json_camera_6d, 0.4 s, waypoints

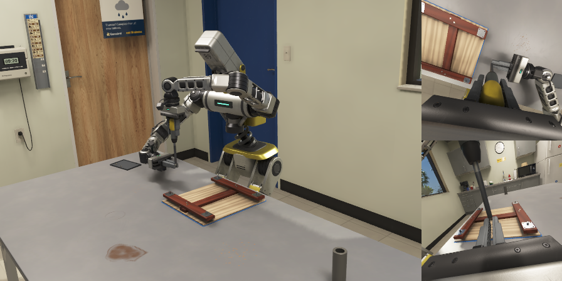R -163 112 1952, 72 17 -67, -69 24 -68, 6. L -162 -36 1901, 4 96 29, -72 -17 67, 34. Base. Camera 1529, -5 -96 -29
{"right": {"position": [-0.163, 0.112, 1.952], "rotation": [-0.044, -0.956, -0.290, -0.695, 0.238, -0.679], "gripper": 0.006}, "left": {"position": [-0.162, -0.036, 1.901], "rotation": [-0.695, 0.229, -0.681, -0.718, -0.174, 0.674], "gripper": 0.034}, "base": [0.000, 0.000, 0.000]}

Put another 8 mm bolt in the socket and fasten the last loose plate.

{"right": {"position": [-0.163, 0.111, 1.952], "rotation": [-0.051, -0.957, -0.285, -0.694, 0.239, -0.679], "gripper": 0.016}, "left": {"position": [-0.161, -0.038, 1.901], "rotation": [-0.696, 0.232, -0.680, -0.717, -0.168, 0.677], "gripper": 0.000}, "base": [0.000, 0.000, 0.000]}
